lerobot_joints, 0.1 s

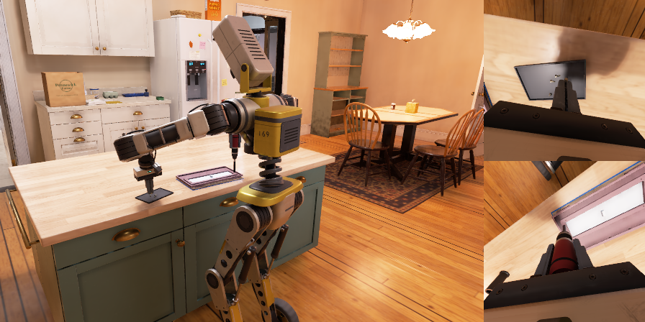R joints 76 67 -81 120 -97 89 -97, 371 -270 174, 0 0 -100, 50 87 0, 35. L joints 63 48 -86 94 -108 69 -148, 457 212 40, 7 -11 -99, 28 96 -9, 2. Torso joints 424. Base. Camera -730 1027 620, 60 -74 -30, -77 -63 2
{"right_j1.pos": 76.2, "right_j2.pos": 66.9, "right_j3.pos": -81.1, "right_j4.pos": 120.3, "right_j5.pos": -96.6, "right_j6.pos": 89.3, "right_j7.pos": -97.0, "right_grip.pos": 31, "left_j1.pos": 63.3, "left_j2.pos": 47.9, "left_j3.pos": -85.6, "left_j4.pos": 94.1, "left_j5.pos": -107.7, "left_j6.pos": 68.9, "left_j7.pos": -148.2, "left_grip.pos": 2, "t1.pos": 423.5, "forward.pos": 0.0, "left.pos": 0.0, "turn_left.pos": 0.0}

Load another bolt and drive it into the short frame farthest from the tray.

{"right_j1.pos": 76.3, "right_j2.pos": 67.3, "right_j3.pos": -81.0, "right_j4.pos": 120.5, "right_j5.pos": -96.5, "right_j6.pos": 89.4, "right_j7.pos": -97.2, "right_grip.pos": 0, "left_j1.pos": 61.0, "left_j2.pos": 49.1, "left_j3.pos": -81.9, "left_j4.pos": 92.8, "left_j5.pos": -103.0, "left_j6.pos": 66.5, "left_j7.pos": -135.3, "left_grip.pos": 0, "t1.pos": 423.6, "forward.pos": 0.0, "left.pos": 0.0, "turn_left.pos": 0.0}
